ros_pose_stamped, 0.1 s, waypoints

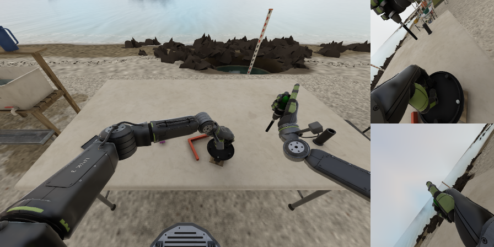R 552 -345 302, 81 54 20, 51 -84 22, 0, tips 68 94 80, 22 47 83, 6 36 71, -12 35 71, -28 43 74. L 480 -189 55, 2 -7 -100, -31 95 -7, 0, tips 17 -36 107, 18 -58 108, 7 -44 74, -10 -40 66, -21 -39 60. Base. Head 0 45. Camera 104 -3 593, 71 0 -71, 0 -100 0
right_pose: {position: {x: 0.5524, y: -0.3447, z: 0.3018}, orientation: {x: -0.580, y: -0.249, z: -0.762, w: 0.142}}
right_gripper: {position: 0.0000}
right_thumb: {thumb_x: 0.0682, thumb_y: 0.0941, thumb_z: 0.0795}
right_index: {index_x: 0.0218, index_y: 0.0473, index_z: 0.0829}
right_middle: {middle_x: 0.0056, middle_y: 0.0361, middle_z: 0.0713}
right_ring: {ring_x: -0.0116, ring_y: 0.0350, ring_z: 0.0707}
right_little: {little_x: -0.0280, little_y: 0.0432, little_z: 0.0739}
left_pose: {position: {x: 0.4800, y: -0.1889, z: 0.0547}, orientation: {x: -0.159, y: 0.987, z: -0.035, w: 0.003}}
left_gripper: {position: 0.0002}
left_thumb: {thumb_x: 0.0174, thumb_y: -0.0356, thumb_z: 0.1067}
left_index: {index_x: 0.0183, index_y: -0.0580, index_z: 0.1079}
left_middle: {middle_x: 0.0067, middle_y: -0.0437, middle_z: 0.0739}
left_ring: {ring_x: -0.0100, ring_y: -0.0405, ring_z: 0.0661}
left_little: {little_x: -0.0210, little_y: -0.0393, little_z: 0.0595}
base: {forward: 0.0000, left: 0.0000, turn_left: 0.000}
head: {pan: 0.001, tilt: 0.786}

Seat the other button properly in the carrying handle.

right_pose: {position: {x: 0.5525, y: -0.3447, z: 0.3021}, orientation: {x: -0.580, y: -0.253, z: -0.762, w: 0.139}}
right_thumb: {thumb_x: 0.0638, thumb_y: 0.0959, thumb_z: 0.0798}
right_index: {index_x: 0.0218, index_y: 0.0476, index_z: 0.0818}
right_middle: {middle_x: 0.0055, middle_y: 0.0383, middle_z: 0.0696}
right_ring: {ring_x: -0.0118, ring_y: 0.0364, ring_z: 0.0677}
right_little: {little_x: -0.0279, little_y: 0.0431, little_z: 0.0724}
left_pose: {position: {x: 0.4800, y: -0.1889, z: 0.0546}, orientation: {x: -0.163, y: 0.986, z: -0.036, w: 0.003}}
left_gripper: {position: 0.0000}
left_thumb: {thumb_x: 0.0175, thumb_y: -0.0363, thumb_z: 0.1049}
left_index: {index_x: 0.0186, index_y: -0.0544, index_z: 0.1063}
left_middle: {middle_x: 0.0067, middle_y: -0.0437, middle_z: 0.0720}
left_ring: {ring_x: -0.0100, ring_y: -0.0405, ring_z: 0.0641}
left_little: {little_x: -0.0210, little_y: -0.0393, little_z: 0.0585}
base: {forward: 0.0000, left: -0.0001, turn_left: 0.000}
head: {pan: 0.004, tilt: 0.787}
